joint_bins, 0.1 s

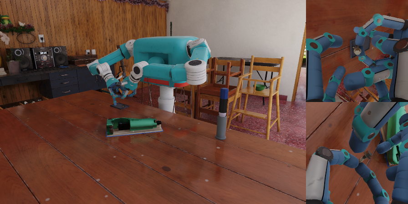R joints 51 47 -56 116 -98 54 -111, 385 -41 875, 0 71 -71, 100 -1 -1, 0, tips 0 -6 110, 76 0 122, 0 6 110, -84 0 118. L joints 66 43 -68 115 -99 47 36, 381 -17 903, 0 -70 -71, 71 -50 50, 58, tips 0 36 123, 36 0 123, 0 -36 123, -35 0 123. Torso joints 408. Base. Camera 1146 902 1216, -71 -64 -30, -67 75 -2

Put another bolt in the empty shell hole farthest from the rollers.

128 128 128 128 128 128 128 0 128 128 128 128 128 128 128 128 128 128 128 128 128 128 128 128 128 128 128 117 128 128 128 128 128 128 128 128 128 128 128 128 128 128 128 128
